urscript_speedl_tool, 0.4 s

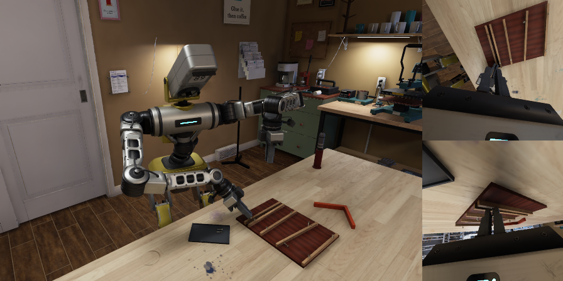R 149 639 856, 67 73 -11, 11 5 99, 6. L 222 421 902, 0 100 0, 16 0 -99, 11. Base. Camera 679, 0 36 93, 100 0 0

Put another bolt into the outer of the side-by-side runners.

speedl(in_tool([0.003, 0.001, 0.005, 0.00, 0.00, 0.00]), a=5) # right
rq_move(255) # right
speedl(in_tool([0.000, 0.000, 0.000, 0.00, 0.00, 0.00]), a=5) # left
rq_move(230) # left
set_base([0.000, 0.000, 0.000])
